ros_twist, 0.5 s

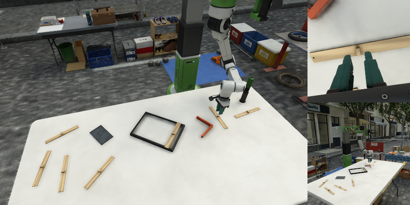R 575 -2 62, 0 0 -100, -100 -5 0, 24. Base. Camera 1386 -648 1032, -72 15 -68, 23 97 -3

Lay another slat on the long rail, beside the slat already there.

twist: {linear: {x: 0.000, y: 0.000, z: -0.030}, angular: {x: 0.00, y: 0.00, z: 0.01}}
gripper: {position: 0.024}
cmd_vel: {linear: {x: 0.000, y: 0.000}, angular: {z: 0.000}}
